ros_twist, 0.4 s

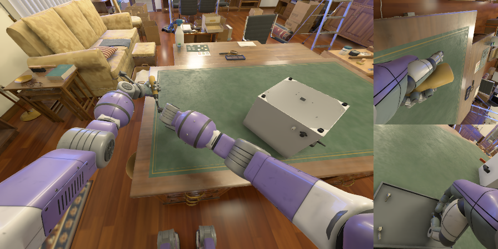R 552 -49 0, 0 0 -100, 58 -81 -1, 4, tips 18 33 107, 18 61 108, 7 43 74, -10 40 66. L 768 74 150, 52 -84 13, -45 -14 88, 0, tips 66 -95 79, 21 -31 78, 5 -27 63, -11 -27 54. Base. Head -5 53. Camera 161 -7 547, 61 -5 -79, -9 -100 0

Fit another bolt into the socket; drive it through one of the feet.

right_twist: {linear: {x: 0.001, y: -0.001, z: -0.006}, angular: {x: 0.00, y: 0.00, z: 0.00}}
right_gripper: {position: 0.005}
right_thumb: {thumb_x: 0.000, thumb_y: 0.000, thumb_z: 0.000}
right_index: {index_x: -0.003, index_y: 0.002, index_z: 0.002}
right_middle: {middle_x: 0.000, middle_y: 0.000, middle_z: 0.000}
right_ring: {ring_x: 0.000, ring_y: 0.000, ring_z: 0.000}
left_twist: {linear: {x: 0.000, y: 0.000, z: 0.000}, angular: {x: 0.00, y: 0.00, z: 0.00}}
left_gripper: {position: 0.000}
left_thumb: {thumb_x: 0.000, thumb_y: 0.000, thumb_z: 0.000}
left_index: {index_x: 0.000, index_y: 0.000, index_z: 0.000}
left_middle: {middle_x: 0.000, middle_y: 0.000, middle_z: 0.000}
left_ring: {ring_x: 0.000, ring_y: 0.000, ring_z: 0.000}
cmd_vel: {linear: {x: 0.000, y: 0.000}, angular: {z: 0.000}}
head: {pan: 0.00, tilt: 0.00}
